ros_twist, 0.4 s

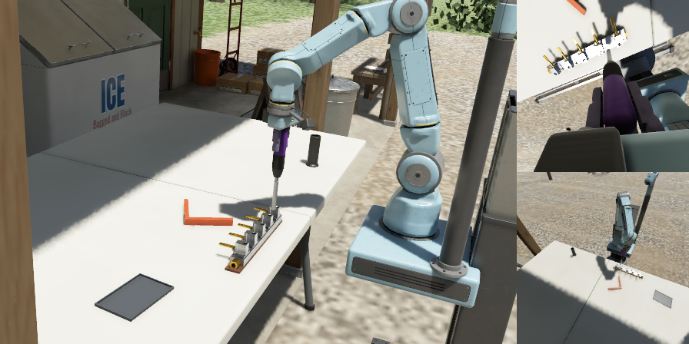R 412 171 249, 1 -1 -100, -19 -98 1, 32. Base. Camera -20 1524 720, 31 -88 -36, -93 -36 9

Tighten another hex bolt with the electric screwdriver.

twist: {linear: {x: 0.050, y: 0.102, z: 0.002}, angular: {x: 0.01, y: 0.02, z: 0.00}}
gripper: {position: 0.000}
cmd_vel: {linear: {x: 0.000, y: 0.000}, angular: {z: 0.000}}
